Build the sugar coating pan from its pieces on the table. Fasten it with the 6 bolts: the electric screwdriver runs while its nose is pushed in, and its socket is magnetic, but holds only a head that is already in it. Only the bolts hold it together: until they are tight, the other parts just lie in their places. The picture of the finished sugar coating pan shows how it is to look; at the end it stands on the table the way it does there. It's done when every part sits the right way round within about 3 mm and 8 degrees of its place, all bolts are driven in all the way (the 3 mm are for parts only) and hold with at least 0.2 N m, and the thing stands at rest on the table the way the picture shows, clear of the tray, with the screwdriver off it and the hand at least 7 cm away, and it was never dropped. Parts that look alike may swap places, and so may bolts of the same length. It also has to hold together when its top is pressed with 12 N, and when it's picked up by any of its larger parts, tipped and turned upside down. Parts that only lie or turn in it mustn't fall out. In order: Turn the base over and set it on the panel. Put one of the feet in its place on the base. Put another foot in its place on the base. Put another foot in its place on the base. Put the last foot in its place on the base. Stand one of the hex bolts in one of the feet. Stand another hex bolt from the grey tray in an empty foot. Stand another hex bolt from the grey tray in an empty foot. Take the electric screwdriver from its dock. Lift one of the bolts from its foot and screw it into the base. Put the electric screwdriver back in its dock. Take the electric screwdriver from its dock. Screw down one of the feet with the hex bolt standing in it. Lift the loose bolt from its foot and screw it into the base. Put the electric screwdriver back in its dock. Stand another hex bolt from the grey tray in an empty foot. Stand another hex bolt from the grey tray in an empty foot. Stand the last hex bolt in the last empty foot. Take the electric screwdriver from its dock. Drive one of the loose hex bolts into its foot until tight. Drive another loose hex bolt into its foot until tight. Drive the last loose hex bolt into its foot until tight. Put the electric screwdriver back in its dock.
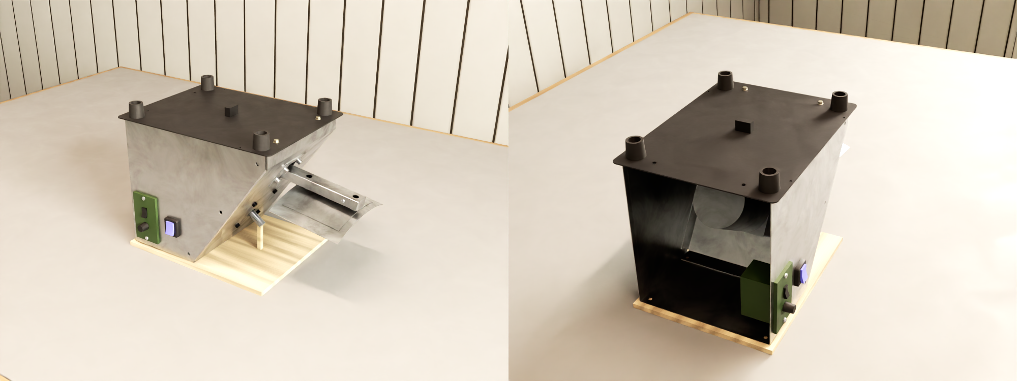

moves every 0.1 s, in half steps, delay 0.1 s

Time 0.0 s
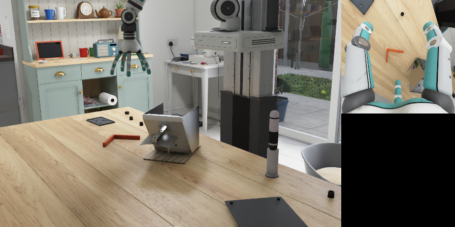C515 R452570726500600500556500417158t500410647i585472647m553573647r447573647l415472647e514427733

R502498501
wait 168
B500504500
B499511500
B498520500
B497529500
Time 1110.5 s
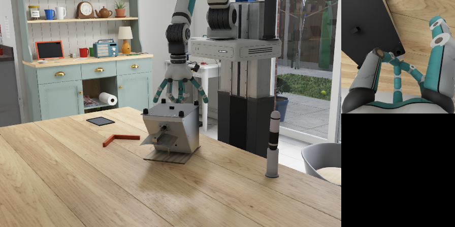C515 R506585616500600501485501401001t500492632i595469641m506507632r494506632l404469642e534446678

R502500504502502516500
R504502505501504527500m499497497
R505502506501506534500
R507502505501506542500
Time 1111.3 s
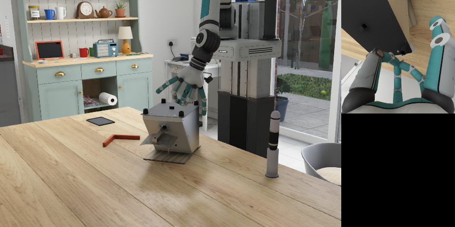C515 R506586617454589504480494402001t500492632i595469641m506507632r494505632l404469642e546446674

R505502503498506549500
R504502505498506549500
R504504505497504547500
R504506505497504547500
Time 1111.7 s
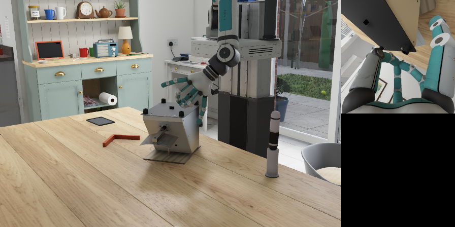C515 R506586617426567506479486403001t500492632i595469641m506507632r494505632l404469642e554454665

R504506505496504548500
R504506505497502544500
R502506504496502534500
R502510504499502519500
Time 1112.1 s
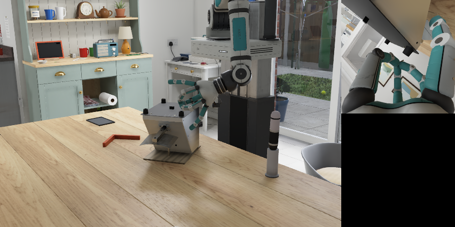C515 R507587617409540506483477404001t500492632i595469641m506507632r494505632l404469642e562467657

R501512506
hold
R501502503
hold
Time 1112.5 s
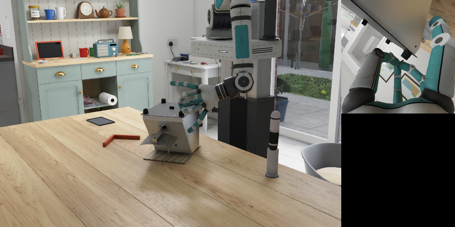C515 R507589618407536507484476404001t500492632i595469641m506507632r494505632l404469642e563473654

R501498503
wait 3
Rm498497498
hold
hold
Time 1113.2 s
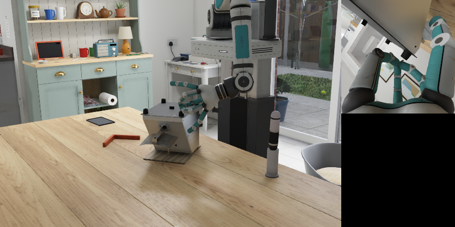C515 R507589618407536507484476404001t500492632i595469641m506507632r494505632l404469642e563473654

hold
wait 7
R501500503
R499504504497500501500
R499506504
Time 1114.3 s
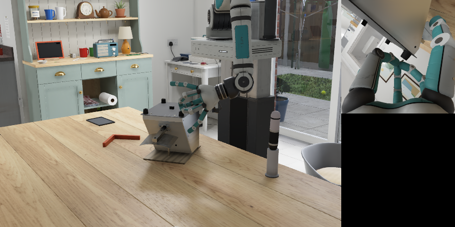C515 R507590618407536507484476404001t500492632i595469641m506507632r494506632l404469642e563473654

R501506506
R502504504
hold
R503498502
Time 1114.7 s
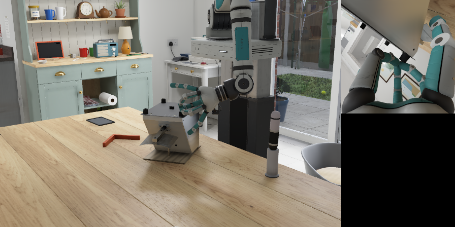C515 R507591618407536507484475404001t500492632i595469641m506507632r494505632l404469642e563474653

R505498503
Rt500502499m499498498r500499500
Rt500501500m500499500r500499500
Rt500499500m501500500r500501500
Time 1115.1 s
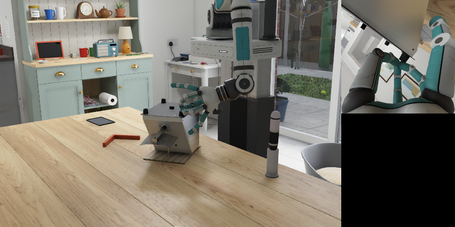C515 R507591618407536507484475405001t500492632i595469641m506507632r494505632l404469642e564474653

Rm501501500
Rt500498500r499501500
Rm501501500r499502500
Rm501501500r499501500
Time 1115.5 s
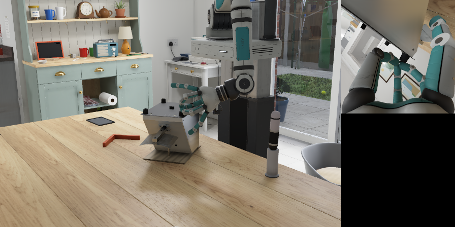C515 R507591618407536507484475405003t500490632i595469641m506508632r494506632l404469642e564474653

hold
Rm502501500
hold
hold
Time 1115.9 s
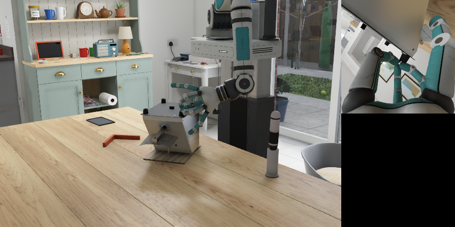C515 R507591618407536507484475405005t500490632i595469641m507509632r493507632l404469642e564474653

hold
hold
hold
hold
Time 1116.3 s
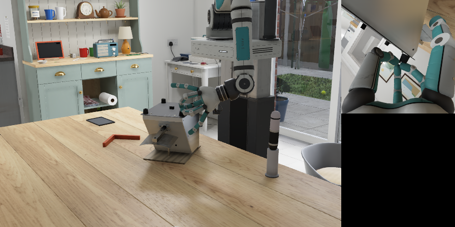C515 R507591618407536507484475405005t500490632i595469641m507509632r493507632l404469642e564474653

hold
R501496503t500499500m502500501r499501500
R499488502499500497500t500496500m504502501r498503500
R497478501500498493500m504503501
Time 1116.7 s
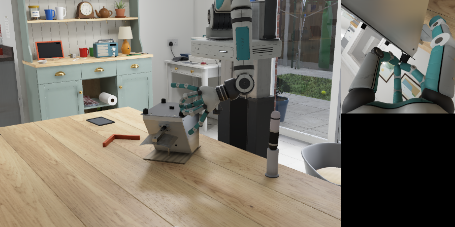C515 R507591618407536507484475404006t500489632i595469641m508509632r493507632l404469642e564474653

R496476502502498479500i506498497m501502500r498503500l494498496
R496482502502498465500i509497494m499501500r499503501l489496492
R496486502502498458500t500499500i510496493l488496491
R494488501502496455500i510497493l489497491
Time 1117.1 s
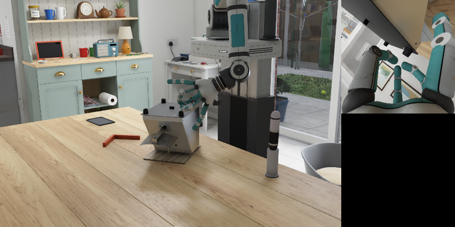C515 R507587618415552506481480404013t500486632i601467638m510512633r491511632l398467638e560465658

R494490501503496453500l492498494
R494490501501496452500i505498496
R496490502501496452500i504498496l497499498
R494492501500494454500
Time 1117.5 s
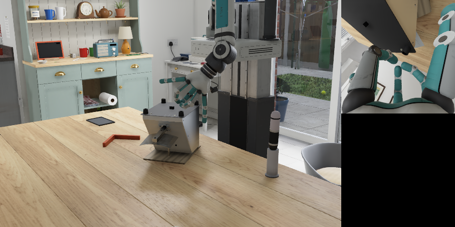C515 R506586618438578505478488403014t500485632i610465632m509512633r491512632l388464630e553452667

R494492501500494454500
R494492501500494454500
R494492501498494453500
R493492500497494454500
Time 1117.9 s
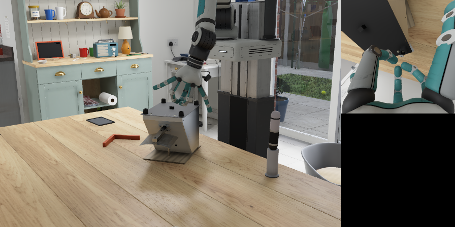C515 R506586617467594503480496402014t500485632i612463629m509512633r491512632l388464630e544445675

R491492496498494457500
R488494492499492458500
R474500470498494472500
R456508448
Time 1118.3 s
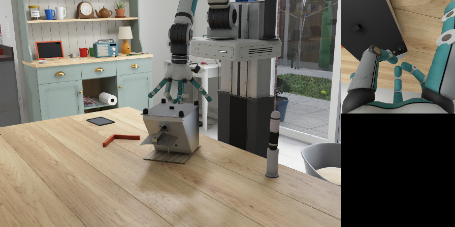C515 R504585615497600500484500401014t500485632i613463629m509512633r491512632l388464631e535446678

R456512448499500497500
R466510465
R481504482
R490500493
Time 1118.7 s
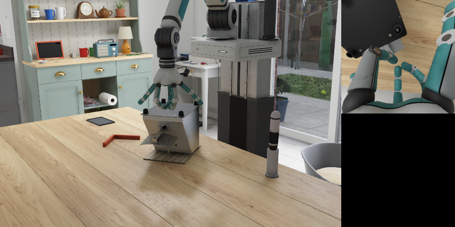C515 R496587605500600500484500401014t500485632i613463629m509512633r491512632l388464631e529454672

hold
R499498502
hold
hold
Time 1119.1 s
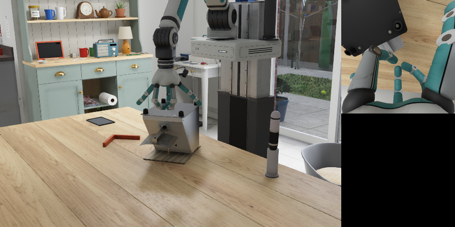C515 R495587604500600500484500401014t500485632i613463629m509512633r491512632l388464631e528455672

hold
hold
hold
hold
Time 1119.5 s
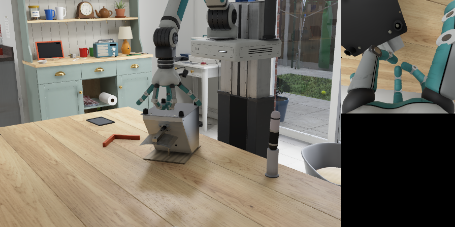C515 R495587604500600500484500401014t500485632i613463629m509512633r491512632l388464631e528455672

hold
hold
hold
hold
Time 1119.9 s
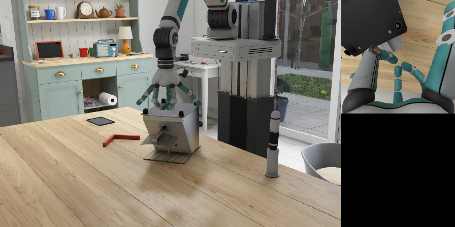C515 R495587604500600500484500401014t500485632i613463629m509512633r491512632l388464631e528455672

hold
hold
hold
hold
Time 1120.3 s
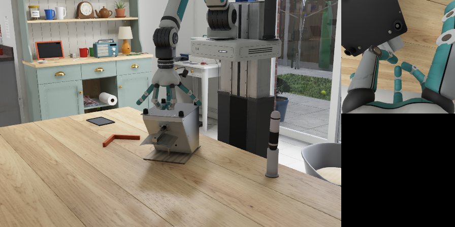C515 R495587604500600500484500401014t500485632i613463629m509512633r491512632l388464631e528455672

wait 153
R502498504
R509498516500496500500
R519496532500492500500
R533496551500484500500
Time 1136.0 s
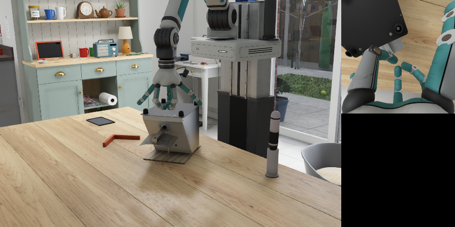C515 R496588606500600500486500401014t500485632i613463629m509512633r491512632l388464631e528454672

R543496565500478500500
R546496575500470500500
R547496580500466500500
R547498580501466498500
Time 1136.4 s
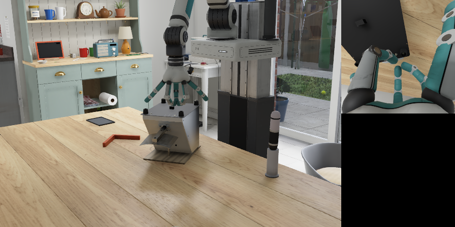C515 R506587622499600500508500400014t500485632i613463629m509512633r491512632l388464631e533444680

R548498579501466498500
R544498574501468498500
R540500569500474500500
R530500555500482500500
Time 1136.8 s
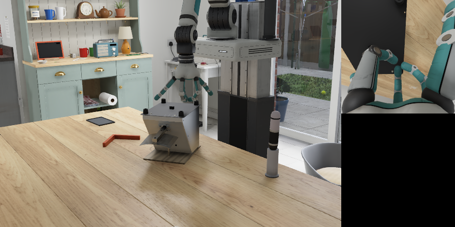C515 R515587636500600500529500404014t500485632i613463629m509512633r491512632l388464631e537439686

R521498536501488498500
R513498521
R508498510
hold
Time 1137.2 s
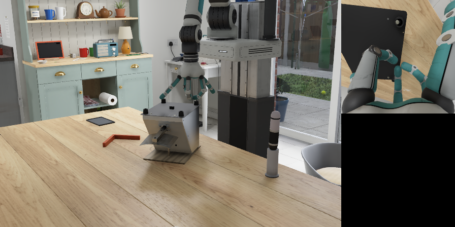C515 R519587643501600500536500407014t500485632i613463629m509512633r491512632l388464631e539436689

R502498504
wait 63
Rt500495504i498501502m503504504r497504504l501500500
Rt500476515i491503508m513519514r487519514l508502506
Rt500452518i481506514m529541518r471540518l517505512
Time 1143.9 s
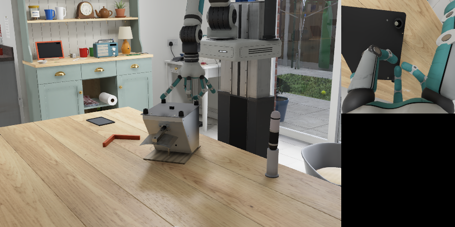C515 R519587643501600500536500407018t500482635i612463630m510513635r490514635l390464632e539436689

Rt500437510i476508515m537552510r463552510l521507512
Rt500451501i480507511m529541502r471541502l516505508
Rt500469495m519527495r481527495l509503503
hold
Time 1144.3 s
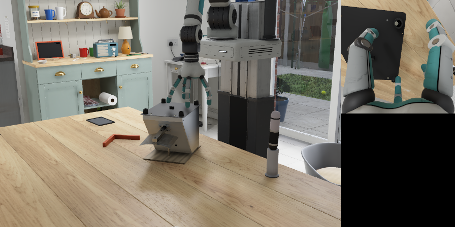C515 R519587643501600500536500407144t500418649i588471645m547564649r453564649l413472647e539436689

hold
hold
Rr499501500
hold
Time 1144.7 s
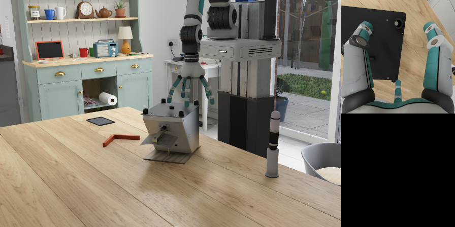C515 R519587643501600500536500407158t500410646i586472646m552573646r447573646l414472647e539436689

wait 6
R502496504t500503500i498501500m499498500r501498500l501501500
R508482498t500506500i495502500m497496500r503496500l505502500
R518464488499498502500t500509500i492502500m495493500r505493500l508503500
R537464470499494502500t500510500i490503500m494492500r506492500l510503500
R557474452500490500500t500510501i490503500m494491500r506492500l510503500
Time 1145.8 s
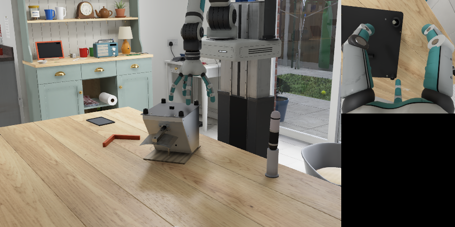C515 R521584642500600500536500407153t500416646i580474647m549568647r450569647l419474647e541434691

R567480441500486500500t500508500i490503500m494491500r506491500l510503500
R569482438500482500500t500506500i490503500m494491500r506491500l510503500
R571482439500482500500t500505500i489504500m493491500r507491500l511503500
R572482440498480499500t500506500i489504500m493491500r507491500l511503500
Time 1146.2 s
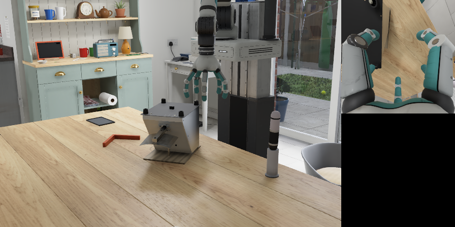C515 R535579629499600500545501411128t500427647i568478647m542558647r458558647l432478647e548434689

R573482439498478499500t500507500i489504500m493491500r507491500l511504500
R573480439498478499500t500508500i489504500m493490500r507491500l511504500
R573482439498478499500t500508500i488504500m493490500r507490500l511504500
R572486440500478500500t500509500i488503500m493490500r507490500l511504500
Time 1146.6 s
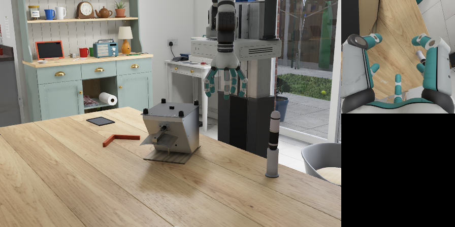C515 R552575614499600500560501420102t500436647i554483647m533545647r467546647l446482647e557438683

R572486440500478500500t500509500i489503500m493491500r507490500l511504500
R572486438498478499500t500509500i495501500m497496500r503496500l505502500
R572486438498480499500t500509500i496502500m497496500r503496500l505501500
R571488439498482499500t500510500i498501500m499498500l503501500
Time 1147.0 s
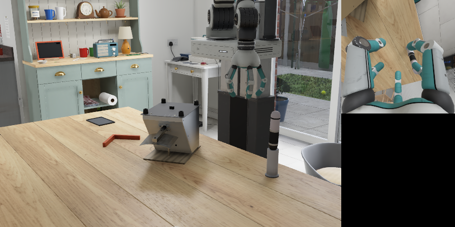C515 R566573602499600500571501430081t500445647i543486647m527537647r473537647l456486647e562441678

R569490441498484499500t500502499i496501499m498497499r502497499l504501499
R566492446498486499500t500507499i488504497m493490497r508490497l512504497
R553492458500490500500t500513496i480507493m488483493r513483493l521507493
R536494472500494500500t500519495i476508490m485479490r515479490l525508490
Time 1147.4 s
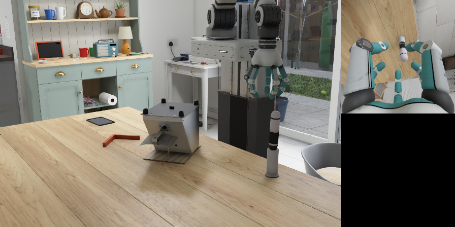C515 R581571588499600500579501439070t500453646i539487646m524533646r476533646l461487646e569448671

R519496486t500499501i509497502m505507502r495507502l492497502
R508496496
R503496499i519494507
Rl491497502
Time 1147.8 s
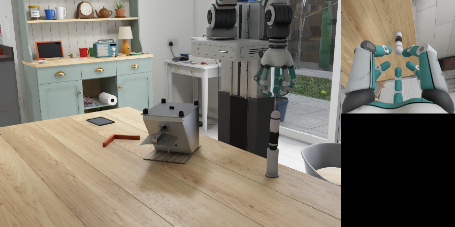C515 R586570584499600500581501441055t500460645i533490644m520527644r480527644l468490644e571452668

R502498501m502503501
hold
hold
hold
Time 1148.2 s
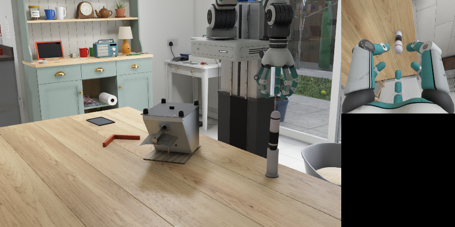C515 R587570583499600500581501441070t500457646i541487647m525535647r475534646l459487646e571452668

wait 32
R501502503
R501522503
R502546501502500501500
R504564498503500502500
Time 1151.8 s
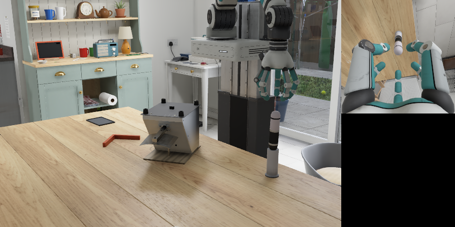C515 R587573583499600500581501441070t500457646i541487647m525535647r475534646l459487646e572453668

R505572496503500502500
R503572499
R499566502t500502500i498500500m499498500r500499500l501501500
R497556505t500504500i495501500m497496500r502497500l504501500
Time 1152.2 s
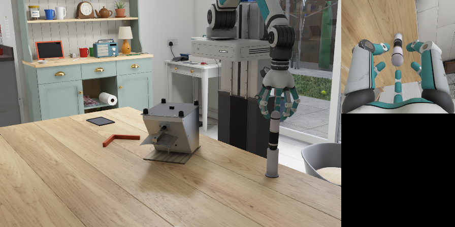C515 R588589582498600503581503441070t500457646i541487647m525535647r475534646l459487646e573462661

R497548505t500504500
R498546503t500504500i495502500m497496500r502497500l504501500
R499546504t500504500i496501500m497496500r502497500l504501500
R499540504t500504500i497501500r502497500l504501500
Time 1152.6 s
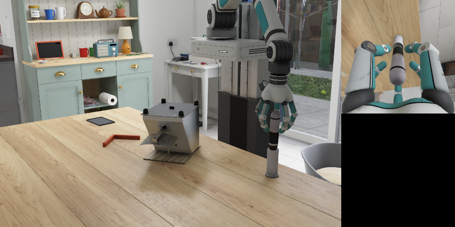C515 R587600583498600502581503441061t500461646i536488647m522530647r477531646l463488646e574469657

R498534503t500502500i496501499m498497499
R498524503t500508498i488504496m493490496r507491497l511504497
R499514504t500514495i479507491m488483491r512483492l519507492
R501510503t500515494i480507491m488483491r513483491l520507491
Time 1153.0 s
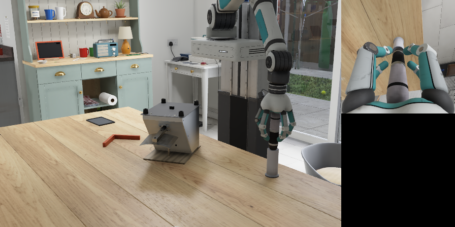C515 R587607583498600502581503441046t500468645i528491645m517524645r481526645l471490645e574474655

R499508504t500494502i509497503m505508503r496506503l493498503
R498504503i516495506m510514506r491512506l487496505
Rt500488505i518495507m511516507r490514507l484495506
R501502503t500496501i508498502m505506502r496506502l493498502
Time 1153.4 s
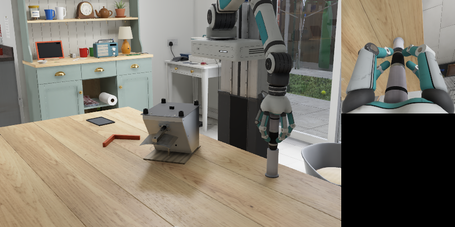C515 R587609583498600502581503441049t500467646i530490646m519526646r481526646l470490646e574475654

Rt500499500i501500500m500501500r499501500l499500500
Ri498501499m498498499r501498499
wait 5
Ri499500500
Rt500504500i496501500m498497500r503497500l504501500
Ri495501500m498496500r503496500l505501500
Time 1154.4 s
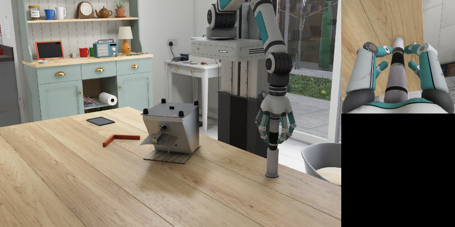C515 R587609583498600502581503441054t500465646i534489647m521529646r479528647l466489647e574475654

Rt500504500i495502500m498496500r503496500
Rt500504500i495502500m497496500r503496500l505502500
Rt500504500i495502500m497496500r503496500l505502500
Rt500504500i495502500r503496500l505502500
